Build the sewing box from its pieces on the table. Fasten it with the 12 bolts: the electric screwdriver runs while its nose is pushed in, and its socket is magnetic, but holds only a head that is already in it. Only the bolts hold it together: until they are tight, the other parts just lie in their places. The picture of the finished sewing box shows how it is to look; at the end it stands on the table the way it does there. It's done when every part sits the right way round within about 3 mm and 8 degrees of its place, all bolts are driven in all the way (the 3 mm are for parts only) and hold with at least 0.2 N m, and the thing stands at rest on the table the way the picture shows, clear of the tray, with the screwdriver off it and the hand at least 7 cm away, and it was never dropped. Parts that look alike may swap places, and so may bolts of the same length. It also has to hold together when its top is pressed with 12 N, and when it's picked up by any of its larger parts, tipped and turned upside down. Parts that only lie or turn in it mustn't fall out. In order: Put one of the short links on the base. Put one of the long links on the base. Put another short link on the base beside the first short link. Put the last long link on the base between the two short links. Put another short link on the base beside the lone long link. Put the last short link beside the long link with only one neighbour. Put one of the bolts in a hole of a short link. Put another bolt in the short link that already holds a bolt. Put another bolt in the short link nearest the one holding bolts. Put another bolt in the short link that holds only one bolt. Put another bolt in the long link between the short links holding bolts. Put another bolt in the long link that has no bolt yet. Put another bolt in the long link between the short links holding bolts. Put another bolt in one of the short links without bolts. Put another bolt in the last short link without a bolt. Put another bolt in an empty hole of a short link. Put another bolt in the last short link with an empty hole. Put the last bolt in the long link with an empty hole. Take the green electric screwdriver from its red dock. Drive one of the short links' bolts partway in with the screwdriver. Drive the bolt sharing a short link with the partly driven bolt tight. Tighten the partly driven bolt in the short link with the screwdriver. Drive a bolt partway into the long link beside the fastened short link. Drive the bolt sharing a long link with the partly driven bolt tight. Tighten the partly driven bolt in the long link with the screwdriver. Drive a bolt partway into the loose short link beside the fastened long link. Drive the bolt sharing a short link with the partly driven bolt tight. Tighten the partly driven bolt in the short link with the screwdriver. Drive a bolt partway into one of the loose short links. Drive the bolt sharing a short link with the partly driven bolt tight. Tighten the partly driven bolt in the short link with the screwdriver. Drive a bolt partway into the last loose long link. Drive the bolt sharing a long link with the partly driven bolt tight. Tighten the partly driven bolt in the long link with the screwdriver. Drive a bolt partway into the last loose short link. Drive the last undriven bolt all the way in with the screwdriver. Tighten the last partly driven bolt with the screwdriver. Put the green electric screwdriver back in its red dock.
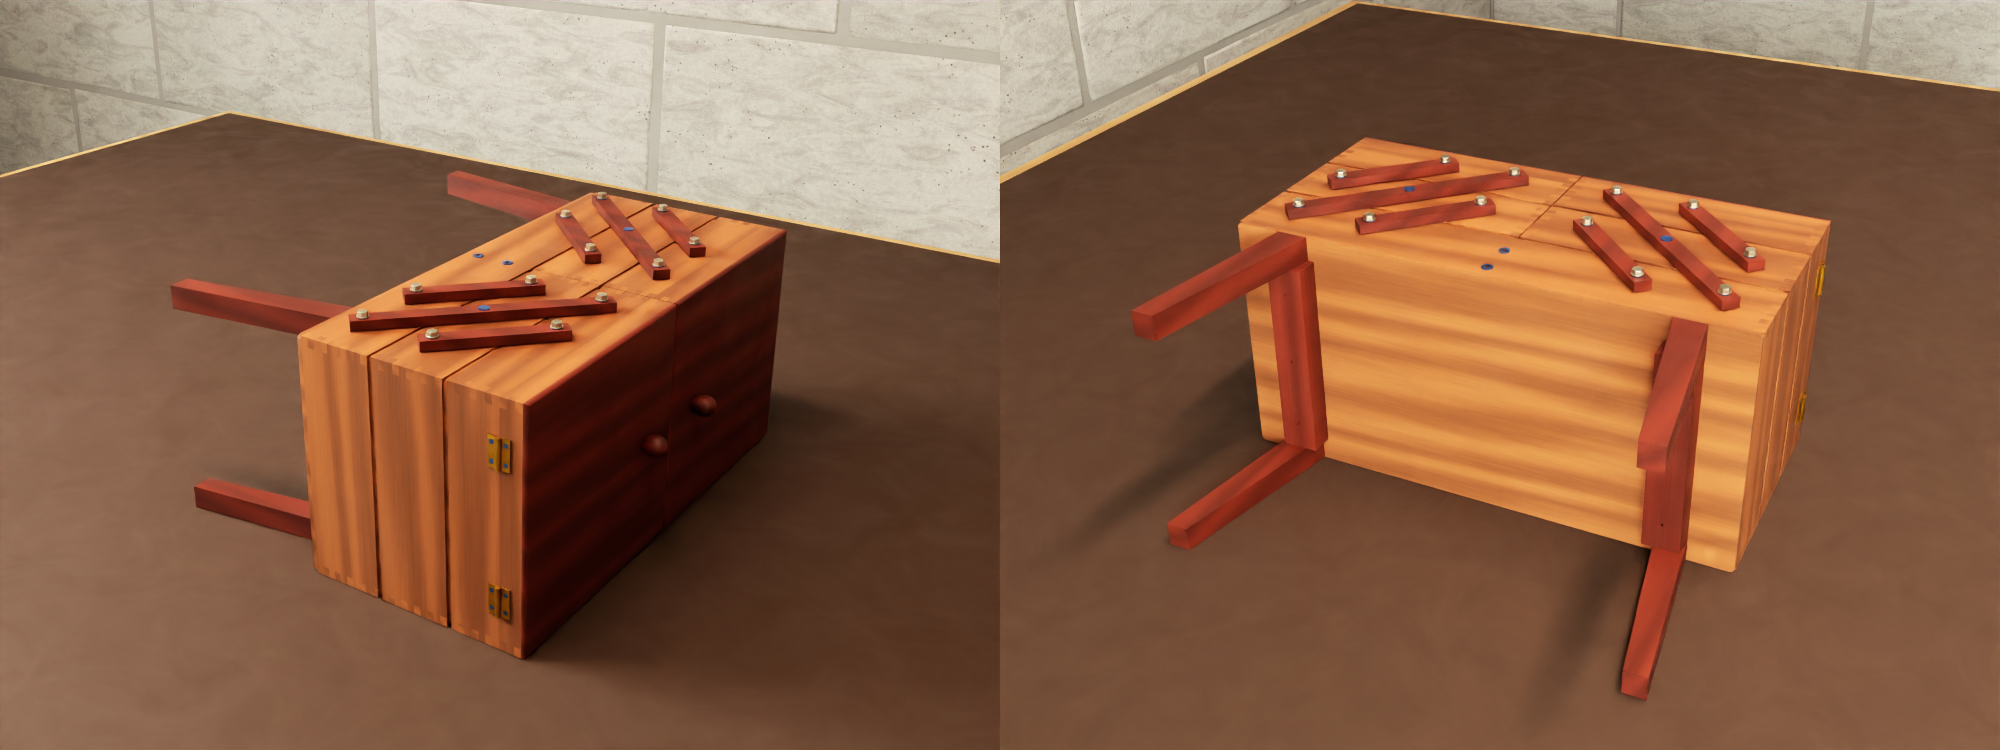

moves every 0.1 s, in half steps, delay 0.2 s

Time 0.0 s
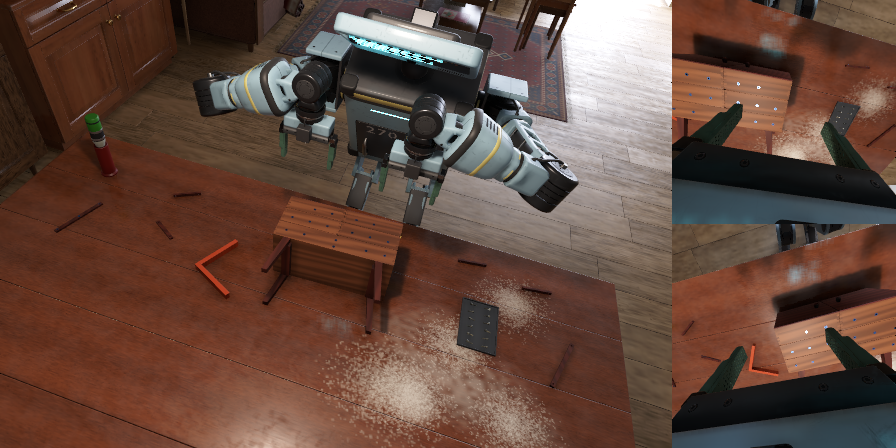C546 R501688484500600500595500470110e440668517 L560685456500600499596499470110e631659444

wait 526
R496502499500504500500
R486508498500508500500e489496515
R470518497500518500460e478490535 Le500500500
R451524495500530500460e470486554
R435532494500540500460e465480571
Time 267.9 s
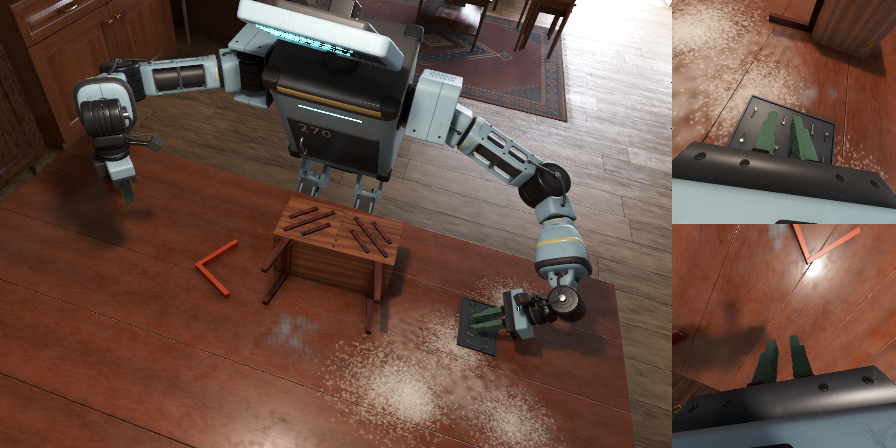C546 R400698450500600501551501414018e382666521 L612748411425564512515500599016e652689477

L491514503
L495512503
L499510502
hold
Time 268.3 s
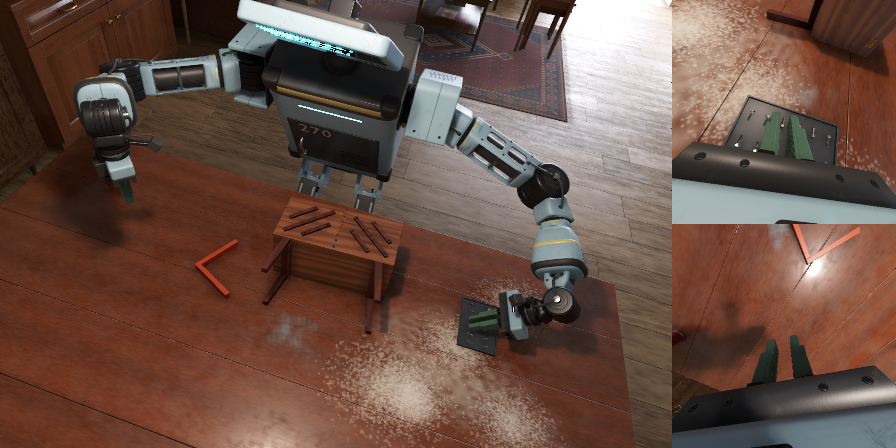C546 R400698450500600501551501414018e382666521 L610750411425564512515500599012e652690478

hold
L500502500501502498488
hold
L500502500500500500500
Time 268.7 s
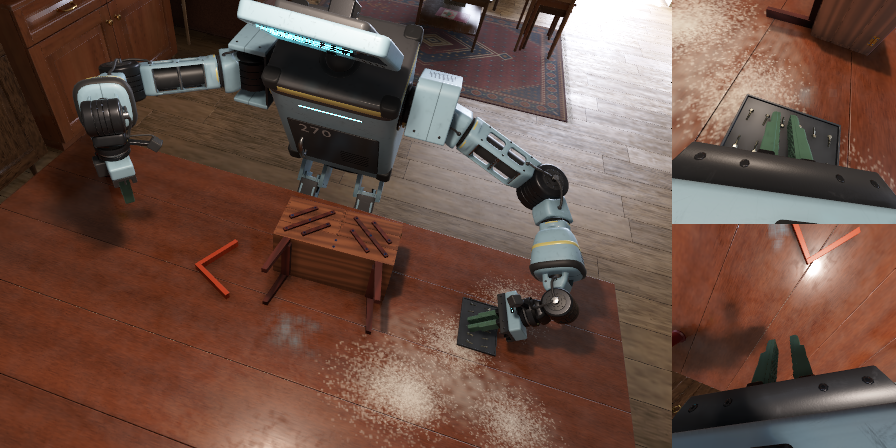C546 R400698450500600501551501414018e382666521 L610751412425564512516500599011e652690478

hold
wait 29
L500500500
L500494500
L497484501503500499500
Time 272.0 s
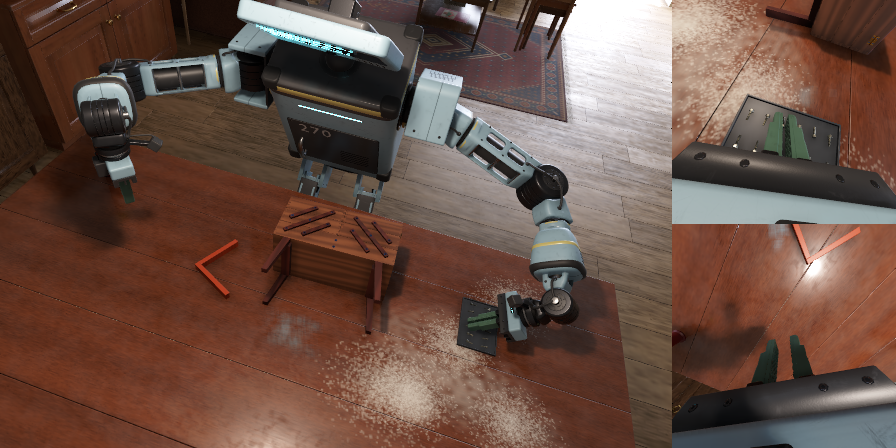C546 R400698450500600501551501414018e382666521 L610751412425565512516500599006e652690477

L492470504507496498500
L483458507512492495500
L473444512522486490500
L460434519531478487500
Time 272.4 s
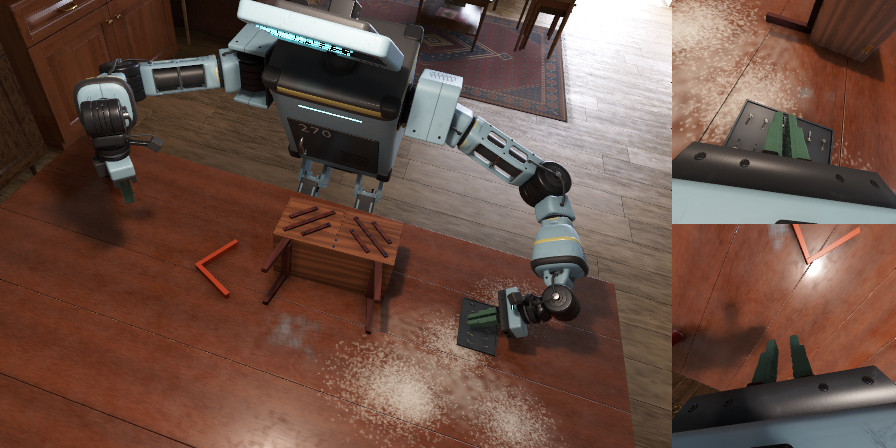C546 R400698450500600501551501414018e382666521 L609747412425565513514496599006e653688478

L450430524539472483500
L445430527545470478500
L445430529545468477500
L445430529543466476500
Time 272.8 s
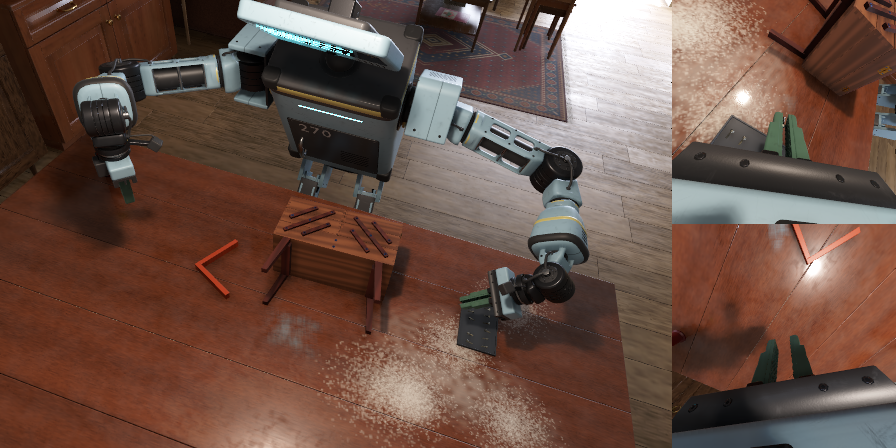C546 R400698450500600501551501414018e382666521 L600733417431570517495471596006e656678480

L443428528544464474500
L440428529542462473500
L437434533540462473500
L432444535541462471500
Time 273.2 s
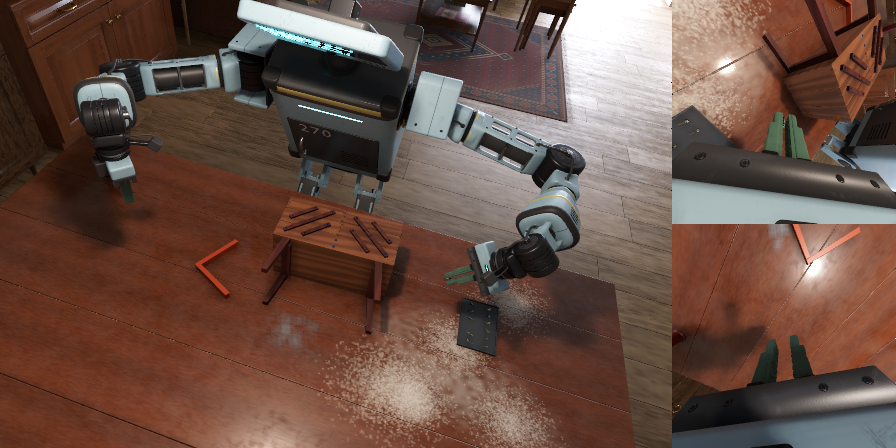C546 R400698450500600501551501414018e382666521 L587717423440576524463447577006e656675478

L426458535539462470500
L419472537537460470500e460526447
L413486542535458469500
L409496542533458469500
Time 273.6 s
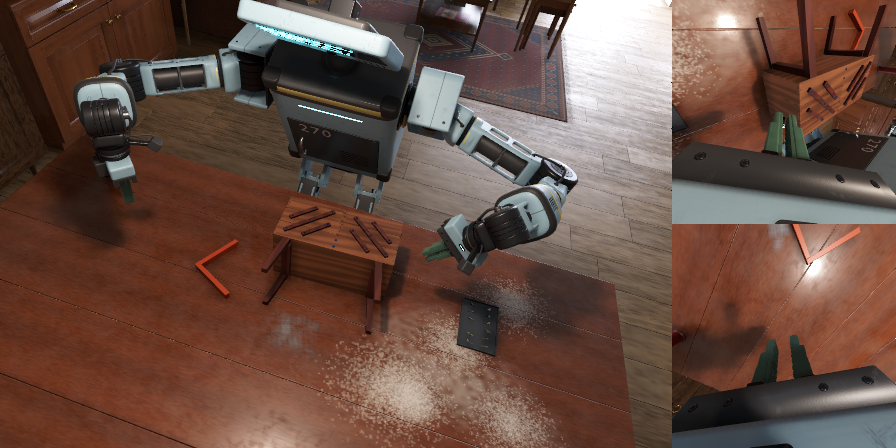C546 R400698450500600501551501414018e382666521 L572706430449581530433441545006e651680470

L409502542534458467500
L409500542532458466500
L408500546530458465500
L408500546526456464500
